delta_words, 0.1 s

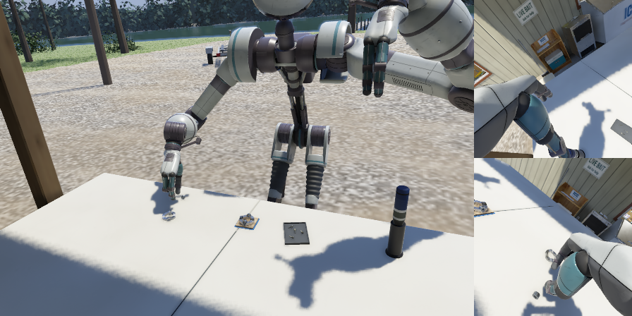R -296 624 1147, -2 100 -8, -22 -8 -97, 16, tips 21 33 153, 23 83 155, 9 54 92. L 318 168 797, 0 100 0, 43 0 90, 119, tips 21 14 152, 30 -130 154, 6 -130 154. Base. Camera 675, -3 39 92, 100 8 0

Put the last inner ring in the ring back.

R right 11 away 23 cw 13 close 1t500500500i500500500m500500501 L right 1 up 1 away 1 tipaway 0 B500500500
